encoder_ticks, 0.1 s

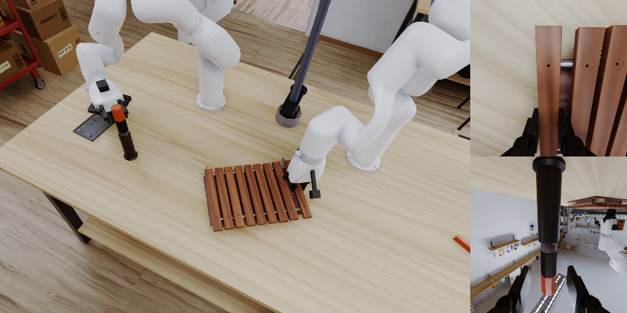R joints -21 40 -42 122 78 122 17, 427 -497 151, 55 84 0, -84 55 0, 52. L joints 54 -7 -20 157 -5 29 -106, 334 143 58, 0 0 -100, 58 -82 0, 25. Camera 958 134 887, -59 -21 -78, -42 90 8
1805,2499,1565,3438,2931,3437,2245,52,2662,1968,1816,3836,1988,2380,838,25

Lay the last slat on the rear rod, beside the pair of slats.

1805,2499,1565,3438,2931,3437,2245,52,2663,1978,1814,3838,1993,2366,833,0
